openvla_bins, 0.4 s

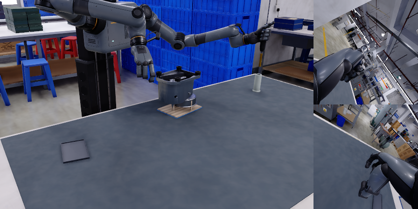R -40 -94 1127, 0 92 38, 24 37 -90, 27, tips 17 16 108, 27 76 109, 6 44 75, -13 40 67. L 619 -393 1571, 23 12 -96, -96 16 -21, 0, tips 67 -95 79, 24 -33 67, 6 -30 60, -12 -28 54. Base. Camera 613, 0 -92 -39

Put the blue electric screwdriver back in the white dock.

128 128 128 128 128 128 72 128 128 128 128 128 128 128 128 128 128 128 128 138 159 150 129 114 122 0 128 128 128 128 128 128 128 128 128 128 128 128 128 128 128
